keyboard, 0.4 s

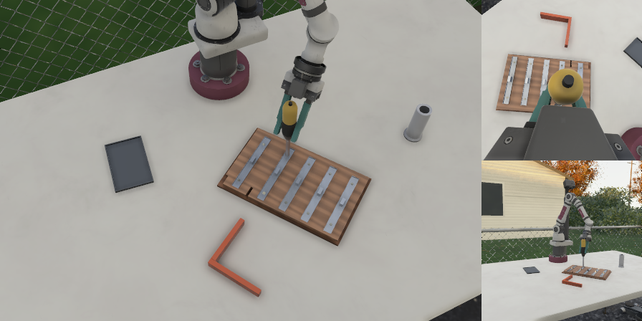R 105 925 702, -26 85 -46, -87 -1 49, 32. Camera 1071, 0 83 56, 100 0 0

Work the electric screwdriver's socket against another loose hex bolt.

> a9 f6 s15 i7 l4 x32
